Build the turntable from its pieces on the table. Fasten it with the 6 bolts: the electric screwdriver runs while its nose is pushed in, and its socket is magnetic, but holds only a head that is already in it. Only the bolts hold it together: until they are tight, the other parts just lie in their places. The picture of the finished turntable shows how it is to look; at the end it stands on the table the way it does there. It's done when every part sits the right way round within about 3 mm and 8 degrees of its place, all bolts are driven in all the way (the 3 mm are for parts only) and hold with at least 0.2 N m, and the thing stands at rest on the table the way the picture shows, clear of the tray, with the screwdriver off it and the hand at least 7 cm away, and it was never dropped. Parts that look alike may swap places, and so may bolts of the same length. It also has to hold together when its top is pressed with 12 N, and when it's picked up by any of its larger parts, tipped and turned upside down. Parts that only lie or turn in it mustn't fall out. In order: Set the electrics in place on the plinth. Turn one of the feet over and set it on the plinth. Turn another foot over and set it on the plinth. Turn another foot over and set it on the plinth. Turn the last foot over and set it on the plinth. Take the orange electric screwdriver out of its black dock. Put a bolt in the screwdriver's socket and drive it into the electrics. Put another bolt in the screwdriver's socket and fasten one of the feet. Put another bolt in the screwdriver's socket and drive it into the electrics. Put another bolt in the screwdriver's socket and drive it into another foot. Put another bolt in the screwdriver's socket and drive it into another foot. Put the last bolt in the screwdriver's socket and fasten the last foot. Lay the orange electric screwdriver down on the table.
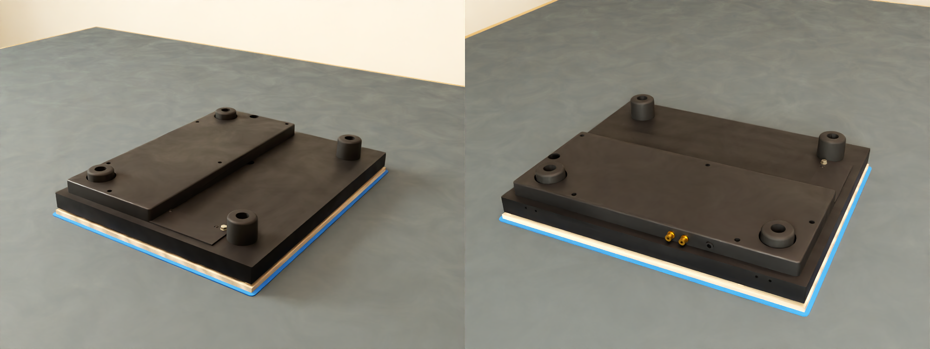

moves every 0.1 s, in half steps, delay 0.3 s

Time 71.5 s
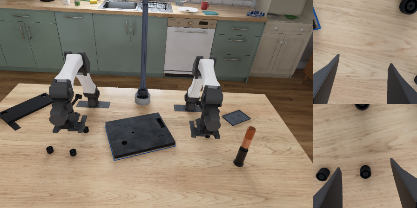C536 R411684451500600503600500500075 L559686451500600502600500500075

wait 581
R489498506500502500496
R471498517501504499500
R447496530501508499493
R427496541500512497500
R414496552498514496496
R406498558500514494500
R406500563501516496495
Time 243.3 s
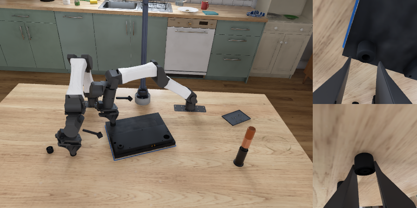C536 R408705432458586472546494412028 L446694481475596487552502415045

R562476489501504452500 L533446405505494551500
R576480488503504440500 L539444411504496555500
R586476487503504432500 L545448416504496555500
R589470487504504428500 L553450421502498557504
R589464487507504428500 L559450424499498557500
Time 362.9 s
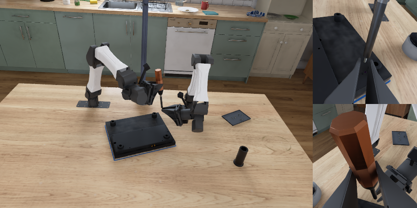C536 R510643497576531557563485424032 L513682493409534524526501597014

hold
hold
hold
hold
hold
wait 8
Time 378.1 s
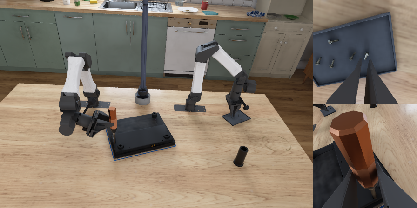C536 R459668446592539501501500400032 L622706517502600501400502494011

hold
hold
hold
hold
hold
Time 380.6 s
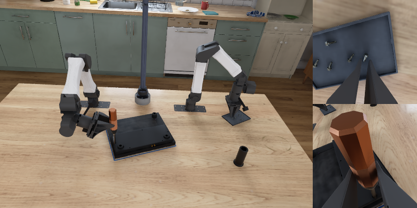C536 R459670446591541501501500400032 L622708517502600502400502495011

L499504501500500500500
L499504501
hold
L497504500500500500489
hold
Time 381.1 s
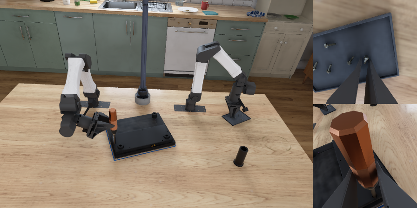C536 R459671446591541501501500400032 L622709517502600501400502495011

R486600509
hold
L494504500
hold
hold
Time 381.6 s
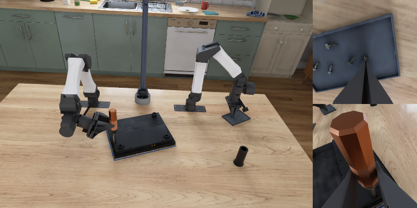C536 R459671446591541501501500400032 L623709517503600501400503495002

R486598512
hold
R485600511
hold
hold
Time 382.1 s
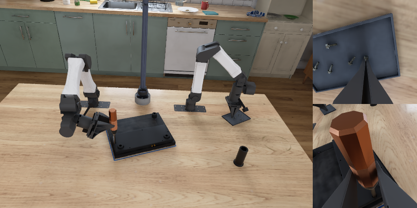C536 R459671446591541501501500400032 L623709517503600501400503495002

hold
hold
hold
hold
hold
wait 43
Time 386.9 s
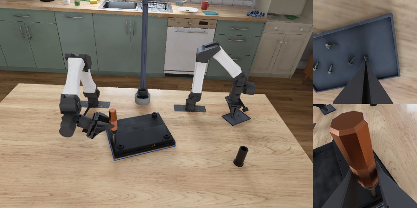C536 R459671446591541501501500400032 L623709517503600501400503495002

R488588510514500532500 L496498502
R493552507509500519500 L497476500500500500500
R497518503506500508500 L494460492499504501500
R503498503501500501500 L478462480493514507500
R506482503498498496500 L450480462488524516500
R506464503495498490500 L422496449484534526500
R507452501494500486500 L407502447480540531500
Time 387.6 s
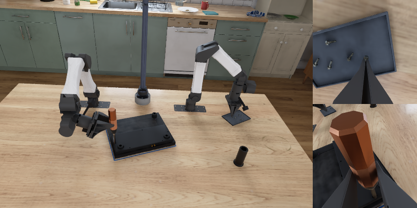C536 R459669446592539501501500400032 L622705517502600501400502496002

R507446501 L399500447477542533500
R506442503 L392498449477544533500
R507436504 L393492453477544533500
R507430504 L393488456477544533500
R504426504 L394486459474546534500
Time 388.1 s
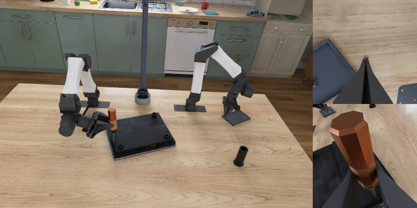C536 R459668446593538501500501400032 L603703505479597489405482525002

R506424505 L391484462474548534500
R510424507 L391482468476548535500
R520424513495494482500 L390478475476546535500
R545424534494484480500 L390476483476544538500
R567426551492476479500 L389472490476546538500
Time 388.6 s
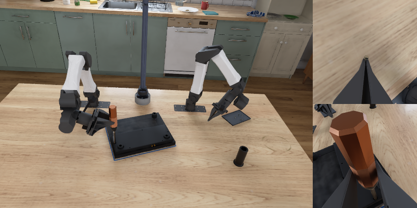C536 R460664447592539500501499400032 L577700494448584485430468564002

R582428565489470479500 L391470494476546538500
R582428570489468479500 L392468496473546538500
R579428576491468478500 L394470494472548537500
R575428580491468478500 L398474496470546532500
R574428582492468479500 L408478499473540529500
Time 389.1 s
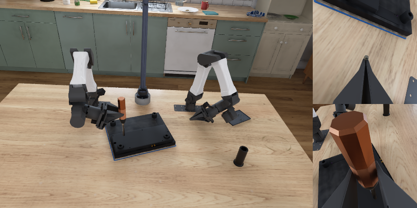C536 R471657455592537512514498401032 L550694489421561496473471592002

R573430583493466478500 L418480506478534526500
R573432583496466478500 L430484508482530522500
R568434582498466479500 L441486511487524518500
R561438581498468479500 L455486510489516512500
R550442576499472480500 L468488508493510507500
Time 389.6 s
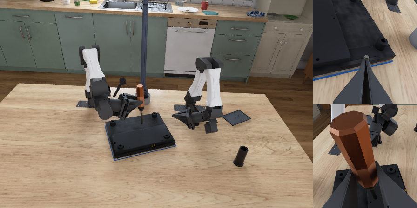C536 R491651472588533533538492408032 L526688489409538516514492599002

R538446565501476482500 L478490507
R529450551501480482500 L483490506
R521452542502482483500 L487490505
R514454535504486484500 L489494503
R510454528504488484500
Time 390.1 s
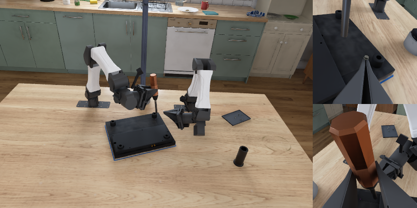C536 R505645489581531551556487418032 L515685491408531525527501596002

R505456524502490483500
R504456520
R502456518504492484500
hold
hold
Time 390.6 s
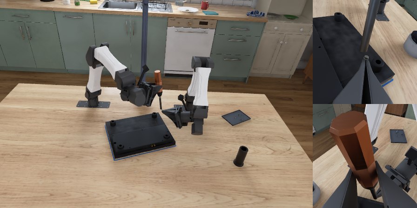C536 R510644495577531556562485423032 L513684492409532525527501596002

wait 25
L500496500
L497490500
L496486502
L499486499
R496462507502494486500 L499488499
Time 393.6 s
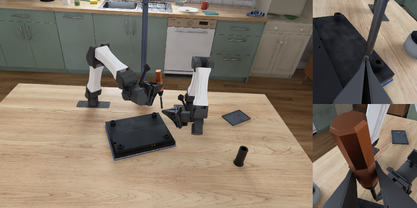C536 R511644496576531557563485424032 L513684492409532525527501596002

R499480504501496493500 L496480496503496506500
R503494503500498497500 L495474493505494510500
R503498500 L495474493
R501496499500500497500
R500498500
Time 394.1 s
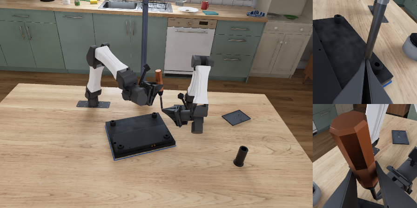C536 R511644497576531558564485424032 L513682492409532525527501596002

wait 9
L497474492
L498476493505492510500
L498476496
hold
L500478494506494508500
hold
hold
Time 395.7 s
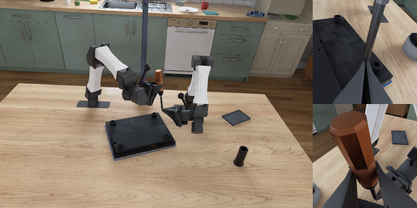C536 R511644496576531557563485424032 L513682492408531525526502596002

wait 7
L495478493
L493476490
L492476488505494510500
R501498499 L492478488
hold
R503498503
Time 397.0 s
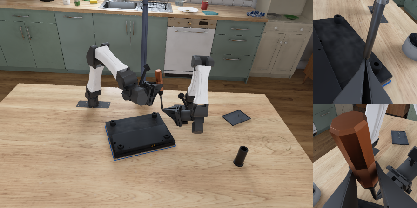C536 R511644496576531557563485424032 L513682492408531525526501596002

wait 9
R503502500500500500500 L494476489505492510500
R506518497497502506500 L491466486506490514500
R507538493496504513500 L491454483511488518500
R507556490494506519500 L489442479512484522500
R507572487493506526500 L489434476514480526500
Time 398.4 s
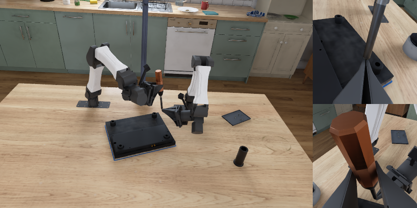C536 R511644496576531557563486424032 L513682491408531525527501596002

R507572487 L490434475
R507568487 L490436475
R507552490495506517500 L491446481508486521500
R505530494499504510500 L492458485505488515500
R504512498499500501500 L494468489503492514500
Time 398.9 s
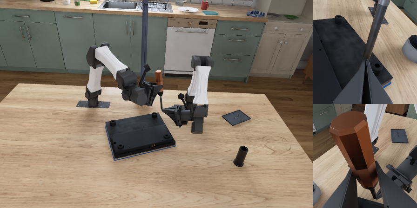C536 R511645496575533557563486424032 L513681491408530525526499597002

R502498504500498497500 L497476492503494511500
R501494501500498497500 L495476493
R500496503500498497500
hold
hold
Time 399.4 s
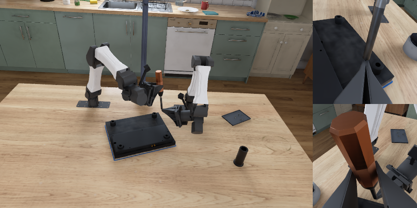C536 R511644496576532557563486424032 L513682491408531525527502596000

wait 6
R499486504501498493500 L495482493505494507500
R498468509502496486500 L498492496502496504500
R496456513503494481500 L499498499499498501514
R495452512 L497498500
hold
hold
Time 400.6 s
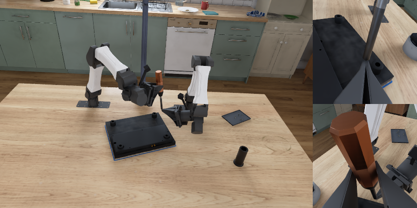C536 R511644496576531557563486424032 L513682491408532525527501596000

hold
L499496499501500501500
hold
L500496497
hold
hold
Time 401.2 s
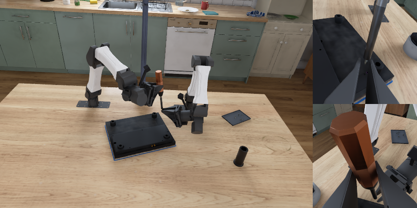C536 R511644496576531557563486423032 L513682492409532525527501596014

hold
L499498499
hold
hold
hold
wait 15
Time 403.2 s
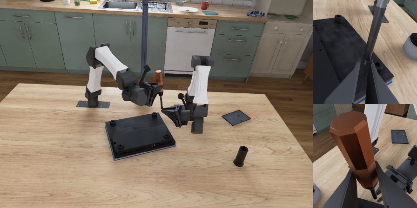C536 R511644496576531557563486423032 L513682492409532525527501596014

hold
hold
hold
hold
hold
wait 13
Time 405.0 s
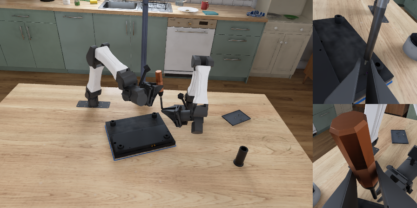C536 R511644496576531557563486423032 L513682492409532525527501596014

hold
hold
hold
hold
hold
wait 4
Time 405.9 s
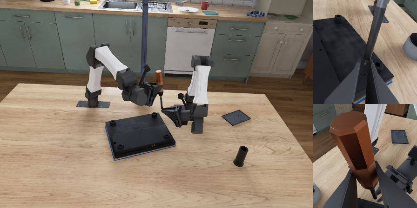C536 R511644496576531557563486423032 L513682492409532525527501596014

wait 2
R492454514502492486500 L507498495
R489452520504492487500 L521500492500498500500
R487468532507492493500 L541506494496502496500
R482496543510492501500 L558512499488506492500
R479510549512490505500 L573520510477514487500
R481506545510490504500 L584530523467524480500
R486496533507492495500 L593536532462530476500
R491494519505496491500 L598536536464532477500
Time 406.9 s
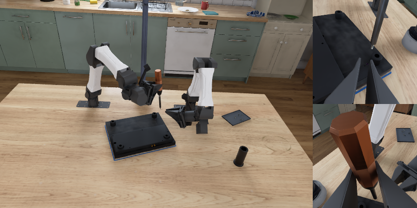C536 R509646500573533560565491425032 L520683491410535525528504596014

R496490510 L603532538464532477500
R499482507 L603530535465532479500
R500476506505496486500 L605526531467532480500
R500474506 L607524525467532480500
R500474506507498487500 L610522525465530479500
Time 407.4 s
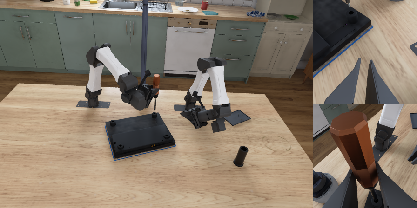C536 R506656506567538563569500427032 L543692498425559531553524581014

L610518525467530477500
L609514527472530477500
L609512527474532476500
L607508528476530475500
L610504531476530475500
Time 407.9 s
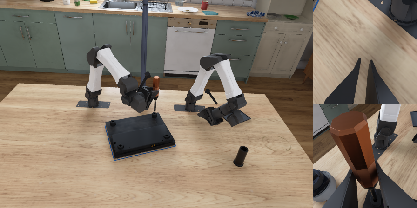C536 R506658506567538564569499427032 L570698505446580528577532555014

L611504527476532475500
L610504522475532477500
L610504520475532477500
L610504520475530477500
L606504521478528477500
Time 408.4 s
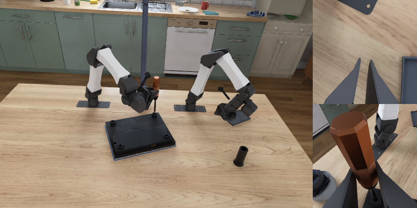C536 R506658506567538564569499428032 L597700513471593521594523526014

L599502523482526478500
L584500523486524479500
L569500520491518483500
L550504516494514489500
L532508513497510492500
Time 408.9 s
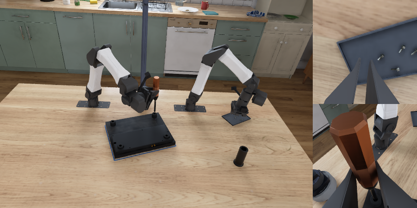C536 R506658506567538564569499428032 L623702518493600507600507497014

L516514509
L504518504
L500518503
L500516503
L499512501
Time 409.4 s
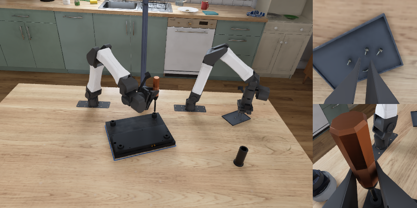C536 R506658506567538564569499428032 L634703521503600502599497486014

hold
hold
hold
hold
hold
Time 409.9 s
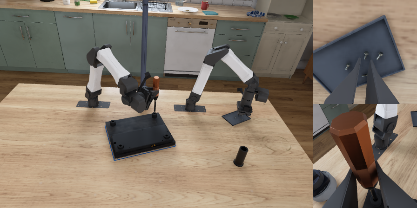C536 R506658506567538564569499428032 L634706521503600501599497486014

hold
hold
hold
hold
hold
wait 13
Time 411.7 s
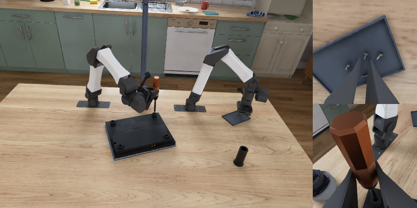C536 R506658506567538564569499428032 L634706521503600501599497486014

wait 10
R502466507
R502470507
R500474506
R499478504507496487500
R500478506
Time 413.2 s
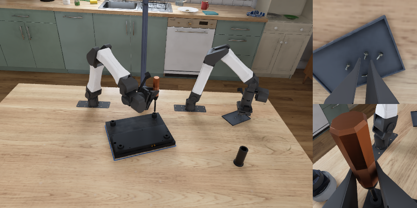C536 R507658506567538564569499428032 L634706521503600501599497486014

R502480504
R500476503
R502476507
R503474506
R501474501
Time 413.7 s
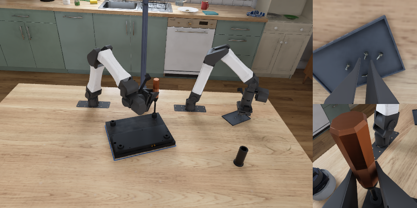C536 R506661506567538564569499428032 L634706521503600501599497486014

hold
hold
hold
hold
hold
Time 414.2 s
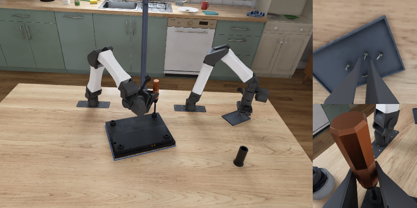C536 R506663506567538564570499428032 L634706521503600501599497486014

hold
hold
hold
hold
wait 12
R501468501
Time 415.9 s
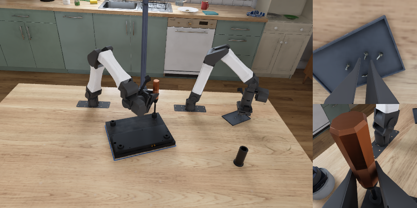C536 R506663506567538564570499428032 L634706521503600501599497486014

R499470499
R500470500508498486500
R500474500
R501476501
R501478501
R501480499
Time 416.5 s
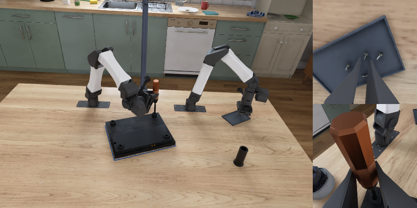C536 R506663506567537565570499428032 L634706521503600501599497486014

hold
hold
hold
R501480501
hold
hold
